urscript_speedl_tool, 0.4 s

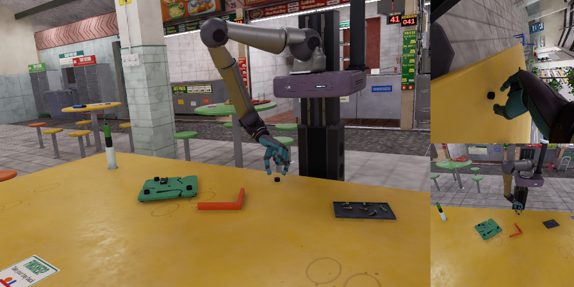R 191 384 1165, -16 84 -52, 95 0 -31, 21, tips 15 22 124, 15 72 125, 6 43 74, -9 40 66, -21 39 59. Base. Camera 421, -2 22 98, 100 8 0

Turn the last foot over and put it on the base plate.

speedl(in_tool([0.018, 0.002, 0.014, -0.01, -0.51, 0.00]), a=5)
rq_move(199)
set_thumb([0.000, 0.000, 0.000])
set_index([0.000, 0.000, 0.000])
set_middle([0.000, 0.000, 0.000])
set_ring([0.000, 0.000, 0.000])
set_little([0.000, 0.000, 0.000])
set_base([0.000, 0.000, 0.000])
